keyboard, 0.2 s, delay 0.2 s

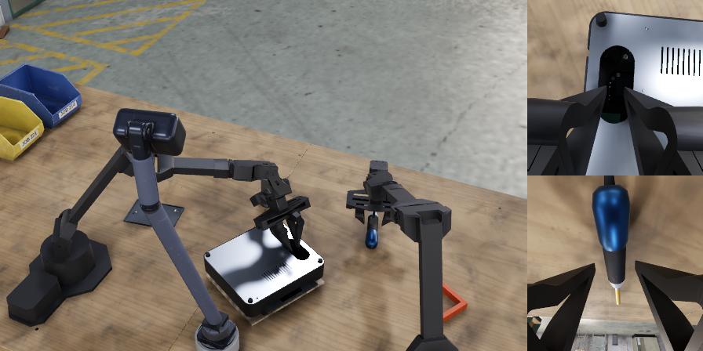R 276 1233 1325, 6 95 30, -98 1 17, 46. L 53 1199 1202, 26 90 -36, -80 -1 -60, 20. Camera 1282, -1 63 78, 100 2 0

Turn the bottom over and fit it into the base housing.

L> w2 x15
